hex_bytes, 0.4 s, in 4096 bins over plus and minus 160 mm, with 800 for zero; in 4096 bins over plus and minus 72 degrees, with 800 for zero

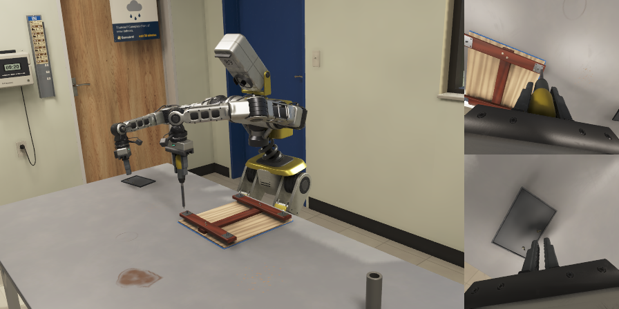R -529 707 2163, 14 98 -13, 8 -14 -99, 11. L -222 564 1712, -1 100 0, -72 0 70, 34. Base. Camera 1529, -1 29 96, 100 5 0

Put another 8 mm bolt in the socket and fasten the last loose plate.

6536058838CD76575EE6A800800800800800800FFE800800800
